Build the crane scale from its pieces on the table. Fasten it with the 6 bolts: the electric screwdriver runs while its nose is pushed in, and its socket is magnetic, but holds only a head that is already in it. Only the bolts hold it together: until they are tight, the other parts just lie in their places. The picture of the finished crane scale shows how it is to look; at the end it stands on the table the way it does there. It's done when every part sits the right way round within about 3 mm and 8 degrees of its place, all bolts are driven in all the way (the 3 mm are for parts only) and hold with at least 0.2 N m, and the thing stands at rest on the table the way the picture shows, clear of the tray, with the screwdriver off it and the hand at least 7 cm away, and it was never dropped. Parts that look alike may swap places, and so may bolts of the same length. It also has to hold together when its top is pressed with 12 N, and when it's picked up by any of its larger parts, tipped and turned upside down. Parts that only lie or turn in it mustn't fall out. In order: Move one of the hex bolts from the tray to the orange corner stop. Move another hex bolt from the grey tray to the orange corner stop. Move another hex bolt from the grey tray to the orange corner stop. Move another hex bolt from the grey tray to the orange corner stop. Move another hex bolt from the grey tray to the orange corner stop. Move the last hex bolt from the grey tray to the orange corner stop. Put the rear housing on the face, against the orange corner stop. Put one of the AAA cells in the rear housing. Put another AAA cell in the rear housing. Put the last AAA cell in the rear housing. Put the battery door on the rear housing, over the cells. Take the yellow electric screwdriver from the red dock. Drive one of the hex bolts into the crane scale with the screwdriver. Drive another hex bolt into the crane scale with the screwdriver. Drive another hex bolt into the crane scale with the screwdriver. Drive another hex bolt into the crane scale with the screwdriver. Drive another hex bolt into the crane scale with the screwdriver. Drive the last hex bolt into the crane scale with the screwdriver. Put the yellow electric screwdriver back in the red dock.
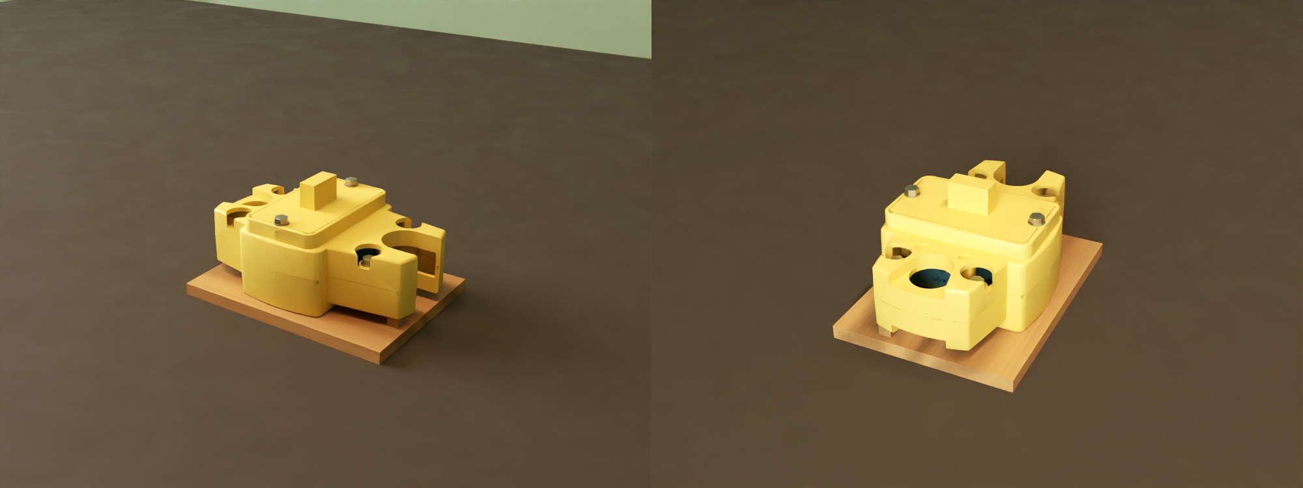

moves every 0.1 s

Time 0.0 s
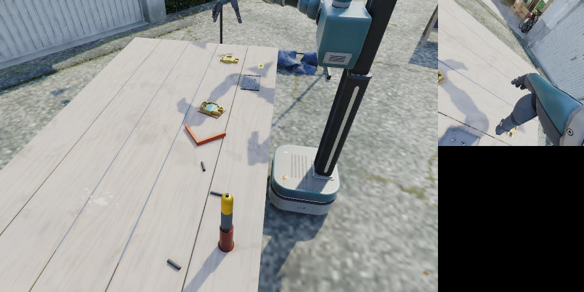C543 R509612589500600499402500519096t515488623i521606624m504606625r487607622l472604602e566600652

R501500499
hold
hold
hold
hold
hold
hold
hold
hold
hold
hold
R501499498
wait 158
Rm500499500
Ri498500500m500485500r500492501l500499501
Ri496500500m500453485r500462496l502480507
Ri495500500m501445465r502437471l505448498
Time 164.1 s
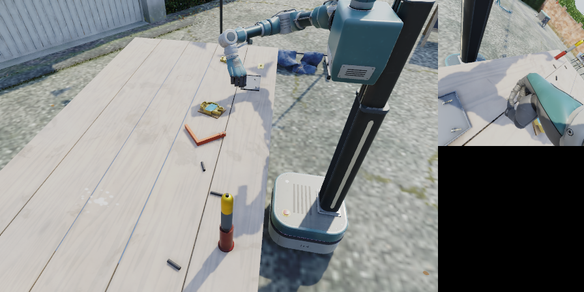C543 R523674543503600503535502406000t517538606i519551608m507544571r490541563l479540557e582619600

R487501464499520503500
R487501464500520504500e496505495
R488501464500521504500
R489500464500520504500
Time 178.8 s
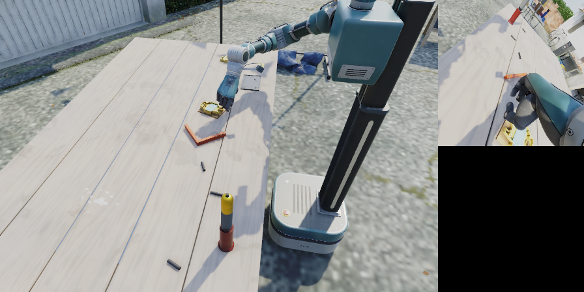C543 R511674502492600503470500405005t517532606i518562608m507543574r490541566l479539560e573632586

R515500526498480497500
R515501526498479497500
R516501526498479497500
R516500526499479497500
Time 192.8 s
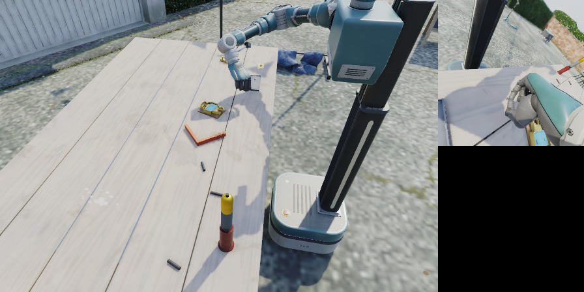C543 R527674534506600497549494413000t517538606i519551608m507543570r490541563l479539557e575613599

R484500471500521503500
R484500471501521503500
R485500470501520503500
R485500469501520504500
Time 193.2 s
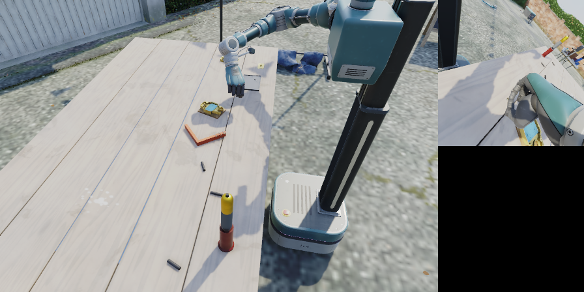C543 R521674523502600497522496403000t517538606i519551608m507543570r490541563l479539557e573614597

R485500468501520504500
R486500467501520504500
R486500468501520503500e488500491
R486499469501521503500
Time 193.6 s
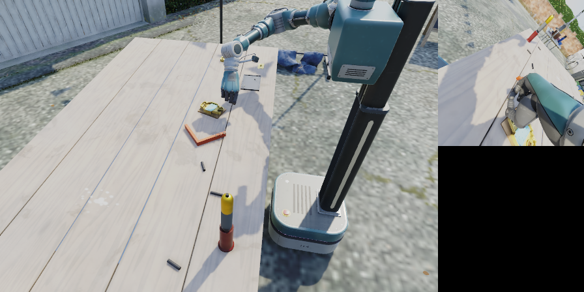C543 R514674510497600499494498400000t517538606i519551608m507543570r490541563l479539557e569615594

R485499470502521503500
R485499471502520503500
R485499472502520503500
R484500472502521503500
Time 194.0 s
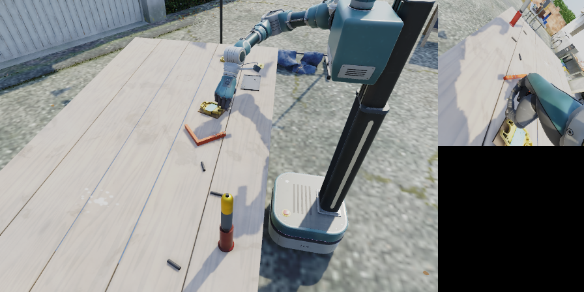C543 R507674499494600503467500406000t517538606i519551608m507543570r490541563l479539557e563616588

R484500471503521502500
R484502470503521502500
R483502469503520502500
R484504469503520502500
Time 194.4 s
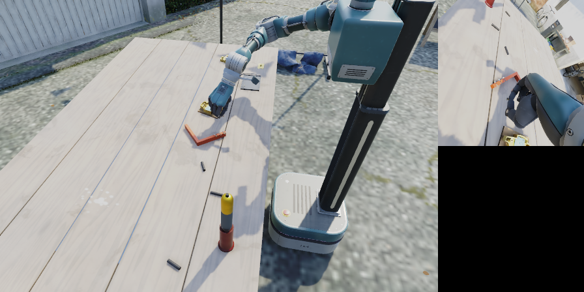C543 R500675488493599508441502419000t517538606i519551608m507543570r490541563l479539557e555621577

R485504469503521501500
R486505470503521501500
R485504470503520501500e484508458
R486506472503518501500
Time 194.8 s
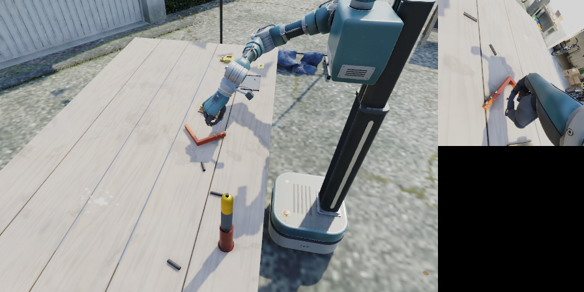C543 R494676476495599514421504439000t517538606i519551608m507543570r490541563l479539557e549626561

R488509476503515501500
R492510483502511501500
R496509491501506501500
R499507497
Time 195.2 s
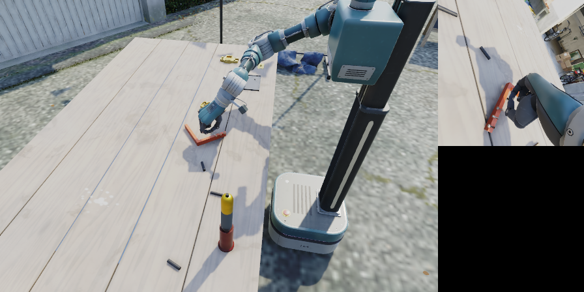C543 R490680469497598517412505453000t517538606i519551608m507543570r490541563l479539557e546628549

hold
R501501499500500500500
hold
hold
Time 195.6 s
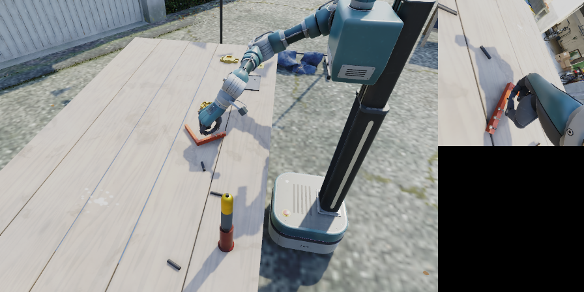C543 R490681469497598517412505453000t517538606i519551608m507543570r490541563l479539557e546629549

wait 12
R501500500
R500502500
R500504500
R500506500
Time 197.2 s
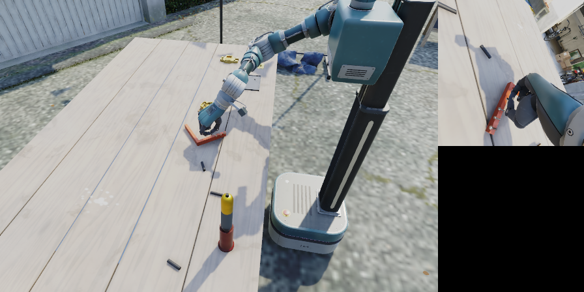C543 R490682469497598517412505453000t517538606i519551608m507543570r490541563l479539557e547629549

R501506500
R501506500501501500500
R501505500
R501505499
